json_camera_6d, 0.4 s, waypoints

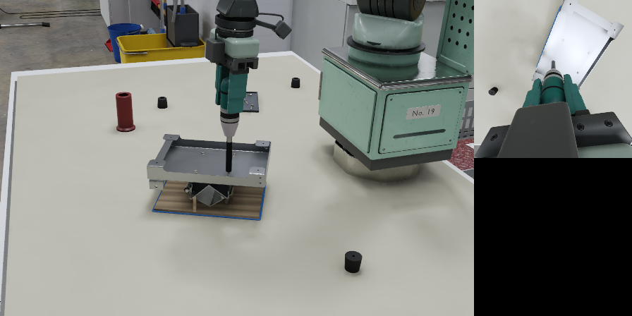R -14 -101 1027, -8 90 42, -47 -41 78, 35. Camera 591, 2 -89 -45
{"arm": {"position": [-0.014, -0.101, 1.027], "rotation": [-0.879, 0.136, -0.458, -0.471, -0.407, 0.783], "gripper": 0.035}}

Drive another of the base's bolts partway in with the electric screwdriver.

{"arm": {"position": [-0.013, -0.096, 1.030], "rotation": [-0.879, 0.136, -0.458, -0.471, -0.406, 0.783], "gripper": 0.000}}
